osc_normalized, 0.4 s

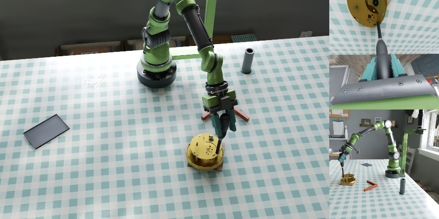R 489 173 975, 55 17 -82, -30 96 0, 39. Camera 1229 -98 1974, -64 7 -76, 11 99 0

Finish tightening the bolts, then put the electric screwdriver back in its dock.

[-0.001, 0.002, 0.001, 0.000, 0.000, 0.000, 0.38]
